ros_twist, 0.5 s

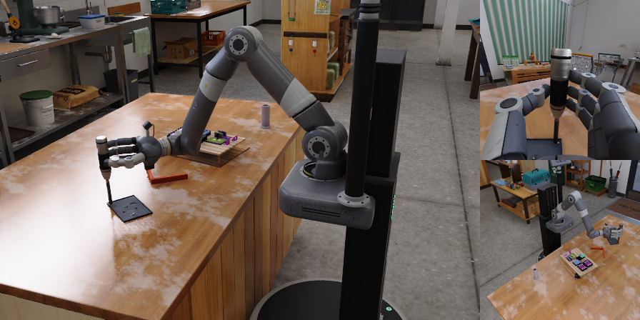R 694 241 161, 59 80 2, 80 -59 1, 27, tips 0 -28 176, 30 23 177, 0 22 177, -30 22 177. Base. Camera -206 1396 751, 34 -86 -39, -93 -36 -2

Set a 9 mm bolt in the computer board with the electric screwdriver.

twist: {linear: {x: -0.009, y: 0.008, z: -0.001}, angular: {x: 0.01, y: 0.00, z: 0.70}}
gripper: {position: 0.012}
thumb: {thumb_x: 0.000, thumb_y: 0.000, thumb_z: 0.000}
index: {index_x: 0.000, index_y: 0.000, index_z: 0.000}
middle: {middle_x: 0.000, middle_y: 0.000, middle_z: 0.000}
ring: {ring_x: 0.000, ring_y: 0.000, ring_z: 0.000}
cmd_vel: {linear: {x: 0.000, y: 0.000}, angular: {z: 0.000}}
